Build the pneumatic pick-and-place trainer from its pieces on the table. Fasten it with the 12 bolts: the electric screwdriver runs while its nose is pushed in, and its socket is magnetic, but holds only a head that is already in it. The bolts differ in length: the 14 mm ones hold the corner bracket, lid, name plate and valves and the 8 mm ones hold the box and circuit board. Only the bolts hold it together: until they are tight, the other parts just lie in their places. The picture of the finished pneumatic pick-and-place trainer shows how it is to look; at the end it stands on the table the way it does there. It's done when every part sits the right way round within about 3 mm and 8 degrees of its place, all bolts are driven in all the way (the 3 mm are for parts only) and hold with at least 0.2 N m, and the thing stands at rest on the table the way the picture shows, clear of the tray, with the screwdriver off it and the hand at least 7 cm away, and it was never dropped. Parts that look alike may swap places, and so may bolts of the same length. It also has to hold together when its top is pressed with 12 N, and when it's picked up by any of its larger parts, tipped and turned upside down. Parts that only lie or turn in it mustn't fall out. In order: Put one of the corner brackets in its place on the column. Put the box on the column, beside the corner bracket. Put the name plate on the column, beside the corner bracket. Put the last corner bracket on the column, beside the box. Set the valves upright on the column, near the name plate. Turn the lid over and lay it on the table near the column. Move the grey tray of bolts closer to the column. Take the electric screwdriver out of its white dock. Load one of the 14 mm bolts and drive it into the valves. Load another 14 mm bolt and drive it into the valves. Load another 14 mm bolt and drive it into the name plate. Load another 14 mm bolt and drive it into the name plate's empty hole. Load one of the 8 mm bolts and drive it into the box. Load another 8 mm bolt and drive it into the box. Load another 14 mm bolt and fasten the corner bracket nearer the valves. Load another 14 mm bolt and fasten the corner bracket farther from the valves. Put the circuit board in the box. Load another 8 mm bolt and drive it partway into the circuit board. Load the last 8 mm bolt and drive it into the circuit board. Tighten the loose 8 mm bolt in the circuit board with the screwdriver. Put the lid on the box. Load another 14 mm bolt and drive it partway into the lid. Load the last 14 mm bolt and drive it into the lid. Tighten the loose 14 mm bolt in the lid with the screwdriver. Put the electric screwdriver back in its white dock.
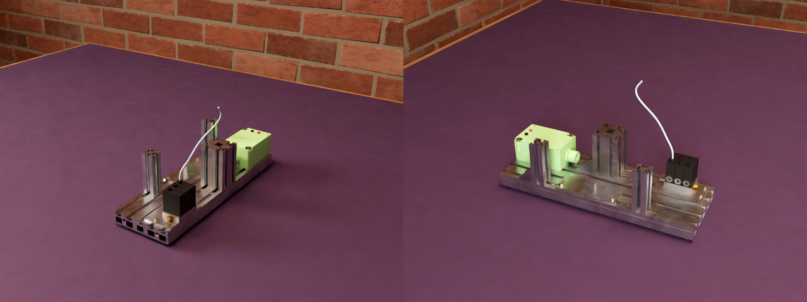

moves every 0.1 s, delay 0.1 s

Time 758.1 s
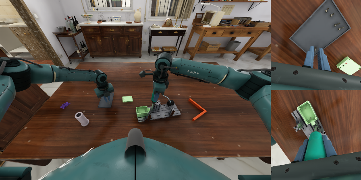C546 R529599331499600499509501600036e597547299 L450630350500600501582500558012e408538301 E500545

hold
hold
hold
hold
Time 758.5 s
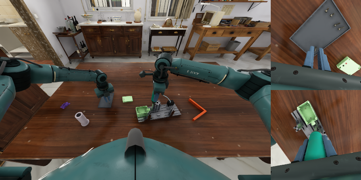C546 R529599331499600499509501600036e597547299 L450630350500600501582500558012e408538301 E500545

hold
hold
hold
hold
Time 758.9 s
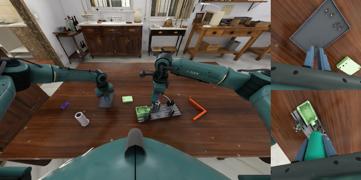C546 R529599331499600499509501600036e597547299 L450630350500600501582500558012e408538301 E500545

R500506500
R500507500
hold
hold
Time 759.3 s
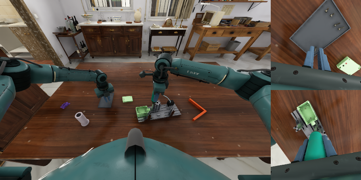C546 R529599331500600499509501600036e597547299 L450630350500600501582500558012e408538301 E500545

hold
hold
hold
hold
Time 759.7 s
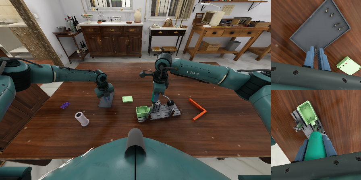C546 R529599331499600499509501600036e597547299 L450630350500600501582500558012e408538301 E500545

hold
R500507500
hold
hold
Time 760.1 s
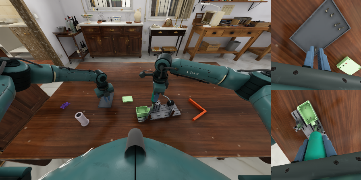C546 R529599331499600499508501600036e597547299 L450630350500600501582500558012e408538301 E500545

hold
hold
Re498523497
hold
hold
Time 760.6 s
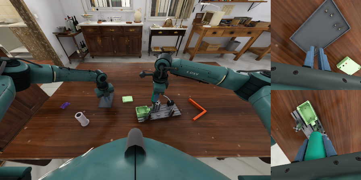C546 R529599331500600499509501600036e596552298 L450630350500600501582500558012e408538301 E500545

hold
hold
hold
hold
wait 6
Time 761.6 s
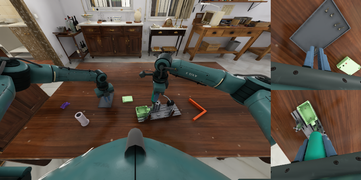C546 R529599331500600499509501600036e596552298 L450630350500600501582500558012e408538301 E500545

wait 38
L500502501
L500504501
L501507500
L501511500
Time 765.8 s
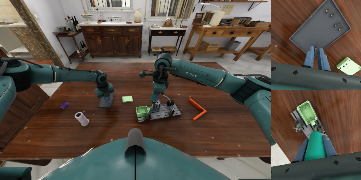C546 R529599331500600499509501600036e596552298 L450631350500600501582500558012e408539301 E500545

L500513500
L500511500
L500509500
L500506501
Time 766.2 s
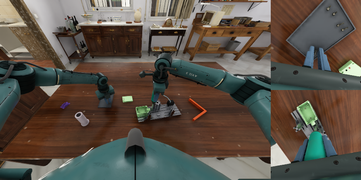C546 R529599331500600499509501600036e596552298 L450636350500600501582500558012e409541301 E500545

L500505501
hold
hold
L500501501500500500495
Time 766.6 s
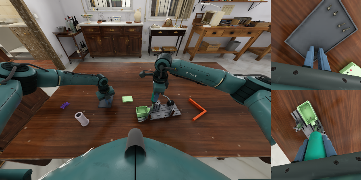C546 R529599331500600499509501600036e596552298 L450637350500600501582500558012e409542302 E500545

hold
hold
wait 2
L500499500
L500497500
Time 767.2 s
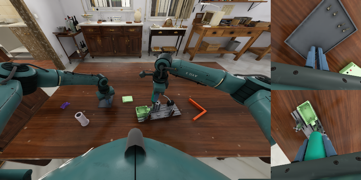C546 R529599331500600499509501600036e596552298 L450637350500600501582500558007e409542302 E500545

L499495501500502500500
L499495501500505500500
L499496501500510500500
L499497501500514500500
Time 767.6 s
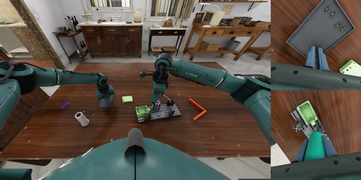C546 R529599331500600499509501600036e596552298 L450635350500600501584500554007e409541301 E500545

L499499501500517500500e500498500
L499501501499517500500
L499503501499514500500
L499505500500510500500
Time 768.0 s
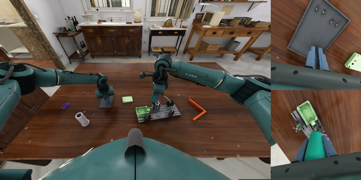C546 R529600331500600499509501600036e596553298 L449635350500600500595500533007e409542301 E500545

L499505500500506500500
L500506500
L500505501
L500503501500500500504
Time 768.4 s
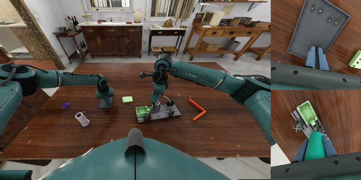C546 R529600331500600499509501600036e596553298 L449638350500600500597500525007e409544301 E500545

hold
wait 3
R501505500 L500499500
R501504500 L500496500
R500501500 L500492499
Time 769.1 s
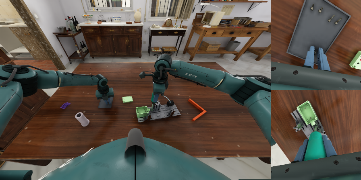C546 R529600331499600499509501600036e596553298 L449637350500600500597500525011e409543301 E500545

R500496500 L501489497500500500503
R500491500 L501488494
R500485500 L502489492500500500495
R500477500 L502491492e496490498
